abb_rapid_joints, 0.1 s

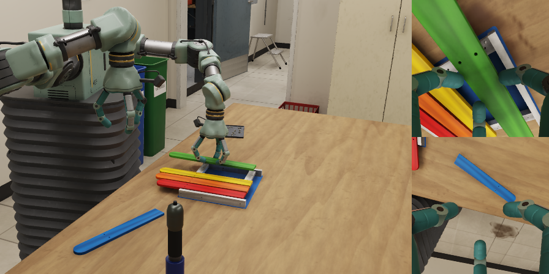R joints 144 81 -120 119 -121 134 -74, 329 -433 1048, 0 1 -100, -45 -89 -1, 64, tips 0 -39 142, 35 20 142, -35 20 142. L joints 88 6 -105 81 -112 82 130, 503 -49 807, -1 -8 -100, 20 98 -8, 46, tips 0 33 135, 25 -16 134, -25 -16 134. Torso joints 317. Base. Camera 691 -1503 1421, -14 93 -34, 99 15 2
T_ROB_R: MoveAbsJ [144.1,80.7,-120.4,119.2,-121.3,134.5,-74.3], vmax, fine, tool0;
T_ROB_R: g_MoveTo 64.1;
T_ROB_R: Set_thumb [0.0,-39.5,141.7];
T_ROB_R: Set_index [34.7,20.5,142.1];
T_ROB_R: Set_middle [-35.2,19.8,141.9];
T_ROB_L: MoveAbsJ [87.9,5.8,-105.5,81.0,-111.7,82.5,129.7], vmax, fine, tool0;
T_ROB_L: g_MoveTo 46.1;
T_ROB_L: Set_thumb [0.0,33.3,135.0];
T_ROB_L: Set_index [25.3,-16.4,133.6];
T_ROB_L: Set_middle [-24.9,-16.3,134.1];
Set_torso [317.3];
Set_base [0.0,0.0,0.0];

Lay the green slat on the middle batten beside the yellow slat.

T_ROB_R: MoveAbsJ [144.1,80.6,-120.3,119.4,-121.2,134.5,-74.0], vmax, fine, tool0;
T_ROB_R: g_MoveTo 63.9;
T_ROB_R: Set_thumb [0.0,-39.6,141.7];
T_ROB_R: Set_index [34.7,20.6,142.0];
T_ROB_R: Set_middle [-35.0,19.6,141.8];
T_ROB_L: MoveAbsJ [88.0,6.0,-105.4,81.3,-111.7,82.5,129.7], vmax, fine, tool0;
T_ROB_L: g_MoveTo 31.2;
T_ROB_L: Set_thumb [0.0,29.7,133.8];
T_ROB_L: Set_index [25.1,-13.3,132.8];
T_ROB_L: Set_middle [-24.3,-13.9,133.6];
Set_base [-7.2,-31.2,1.0];
